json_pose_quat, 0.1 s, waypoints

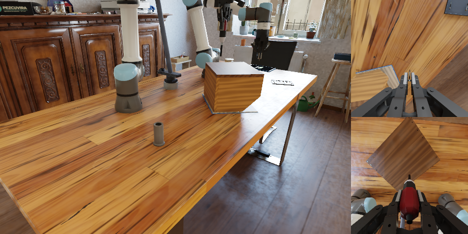R 380 -25 420, 0 -1 -100, 6 -100 0, 30. L 457 341 233, 8 -11 -99, 86 51 1, 6. Camera 989 -1130 489, -58 69 -43, 76 64 1
{"right": {"position": [0.380, -0.025, 0.420], "rotation": [0.002, 0.999, 0.032, -0.001], "gripper": 0.030}, "left": {"position": [0.457, 0.341, 0.233], "rotation": [0.061, 0.495, 0.866, -0.029], "gripper": 0.006}}

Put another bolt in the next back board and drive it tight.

{"right": {"rotation": [0.002, 0.999, 0.032, -0.002], "gripper": 0.020}, "left": {"position": [0.436, 0.295, 0.243], "rotation": [0.109, 0.489, 0.863, -0.062], "gripper": 0.000}}
